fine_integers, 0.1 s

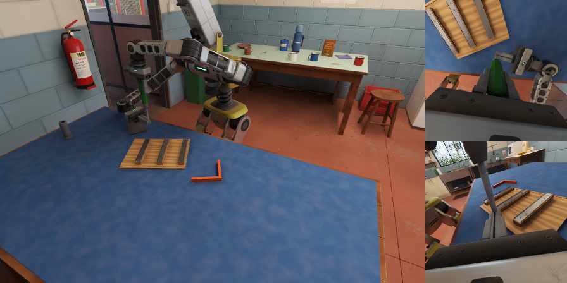R 408 -132 96, -17 97 -19, 99 17 0, 2. L 407 -123 281, 0 1 -100, 17 -99 -1, 28. Base. Camera 977 959 734, -59 -60 -55, -71 70 -1
40847,-13201,9592,-12087,-14287,-9987,178,40687,-12292,28068,-31230,-2699,-67,2771,0,0,0

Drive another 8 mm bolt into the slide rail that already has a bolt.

40851,-13205,9619,-12076,-14267,-10008,1678,40637,-12280,28104,-31218,-2700,19,4,2,0,0
